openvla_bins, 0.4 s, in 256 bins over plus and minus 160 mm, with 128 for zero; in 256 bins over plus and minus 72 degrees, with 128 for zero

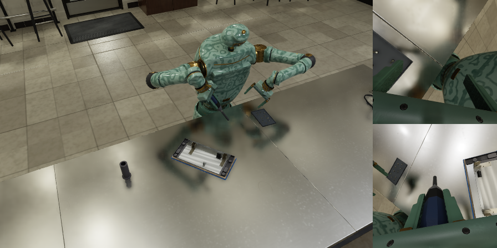R 156 -101 1431, 57 61 55, -39 79 -48, 30. L 416 -155 1727, -48 52 71, -68 -73 7, 110. Base. Camera 1192, -2 -73 -68

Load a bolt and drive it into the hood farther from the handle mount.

128 128 128 128 128 128 0 167 143 126 114 158 120 254 128 128 128
